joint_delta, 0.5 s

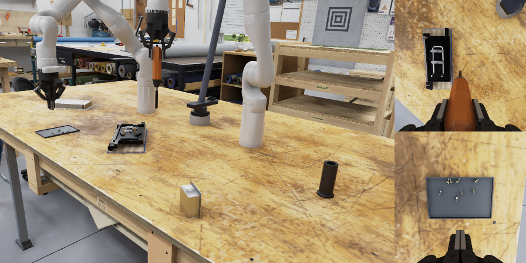R joints -19 42 -31 90 25 55 69, 563 -332 874, 0 -1 -100, 100 -1 0, 0. L joints 11 14 -43 88 9 82 77, 330 60 1107, 0 0 -100, -75 67 0, 32. Camera 1137 976 1203, -72 -62 -31, -67 74 5

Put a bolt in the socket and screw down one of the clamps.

R514489517525488479437500 L499499500499500501500468
